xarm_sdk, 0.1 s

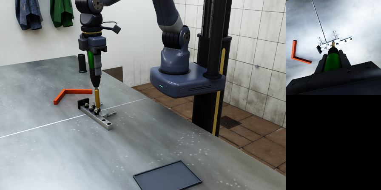R 519 251 943, -1 0 -100, -22 98 0, 36. Base. Camera 699 1122 1218, -35 -85 -39, -92 38 0
arm.set_servo_cartesian([519.0, 251.4, 942.6, -179.8, -0.4, -167.4])
arm.set_gripper_position(281)
base.move(0.0, 0.0, 0.0)

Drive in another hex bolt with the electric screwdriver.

arm.set_servo_cartesian([519.1, 251.4, 938.0, -179.8, -0.5, -167.4])
arm.set_gripper_position(2)
base.move(0.0, -0.2, 0.0)
